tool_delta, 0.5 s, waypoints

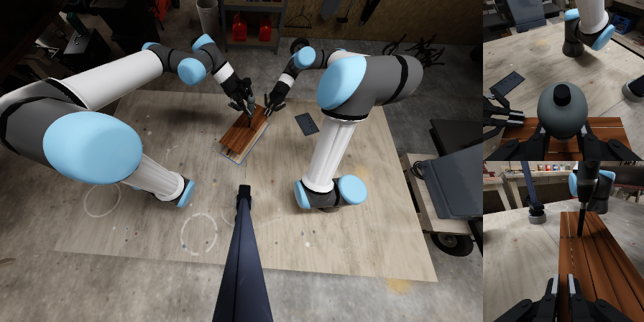R 143 693 561, -49 49 -72, -82 0 57, 10. L 33 566 479, 61 69 -40, -56 1 -83, 31. Camera 839, 0 93 37, 100 0 0

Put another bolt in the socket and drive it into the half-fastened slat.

R498500501500499500500 L496500504500500500479
